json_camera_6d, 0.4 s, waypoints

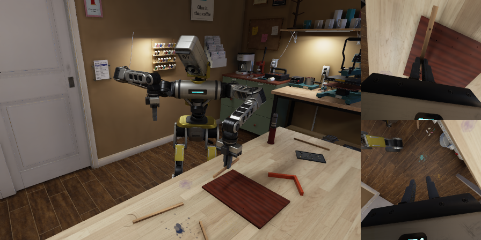R -138 -14 1208, 0 93 36, 17 36 -92, 27. L 225 217 1072, -1 93 37, 72 26 -64, 7. Base. Camera 679, 0 -93 -36
{"right": {"position": [-0.138, -0.014, 1.208], "rotation": [0.985, -0.059, 0.163, 0.174, 0.355, -0.918], "gripper": 0.027}, "left": {"position": [0.225, 0.217, 1.072], "rotation": [0.690, -0.264, 0.674, 0.724, 0.259, -0.639], "gripper": 0.007}, "base": [0.000, 0.000, 0.000]}

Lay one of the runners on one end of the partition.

{"right": {"position": [-0.138, -0.014, 1.208], "rotation": [0.985, -0.060, 0.163, 0.174, 0.356, -0.918], "gripper": 0.027}, "left": {"position": [0.217, 0.255, 1.069], "rotation": [0.779, -0.219, 0.588, 0.627, 0.285, -0.725], "gripper": 0.000}, "base": [0.000, 0.000, 0.000]}
